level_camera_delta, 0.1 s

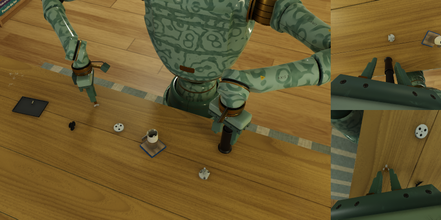R -286 945 871, 12 99 -10, 12 -11 -99, 21. L 165 813 590, 0 100 0, -71 0 70, 50. Base. Camera 989, -1 76 65, 100 1 0

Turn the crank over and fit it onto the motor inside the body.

R502507500499497500500 L514519491500496500500
